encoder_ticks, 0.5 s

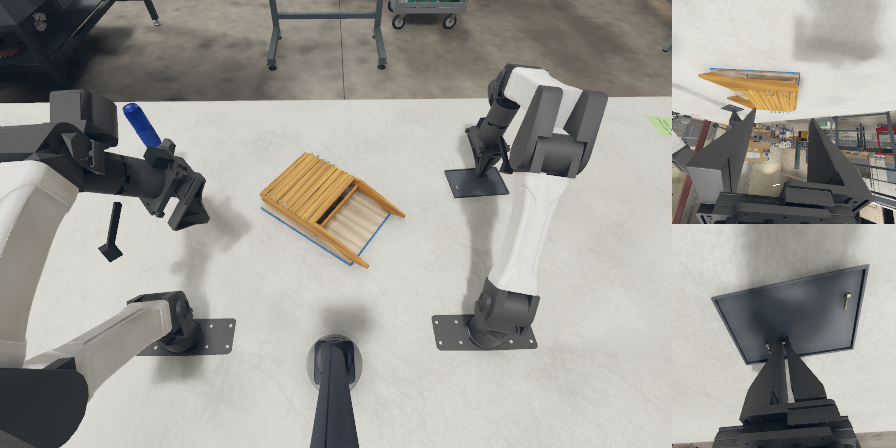R joints -12 46 63 70 89 -18, 471 -402 775, 1 1 -100, -9 100 1, 6. L joints -5 -37 121 68 59 -47, 247 256 940, 45 -48 -75, 75 66 3, 70. Camera -90 -1 1392, 55 -1 -84, -2 -100 0
1906,2577,2769,2839,3062,1848,6,1987,1625,3421,2826,2715,1515,70

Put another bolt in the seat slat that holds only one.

1870,2504,2827,2863,3062,2065,0,1987,1625,3421,2826,2715,1515,70
